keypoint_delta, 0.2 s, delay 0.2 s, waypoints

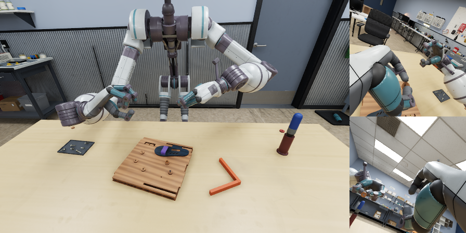R -147 258 488, 92 38 -12, 37 -92 -8, 18, tips 24 31 133, 26 85 135, 9 55 93. L 9 287 583, -83 51 23, 34 14 93, 5, tips 25 -39 134, 27 -74 135, 9 -55 80. Base. Camera 550, -2 52 85, 100 3 0

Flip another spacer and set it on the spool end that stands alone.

R491483507529432503507436509t500500500m500500499 L464479466468441484476443492t500496498i501504499m500501501 B500500500
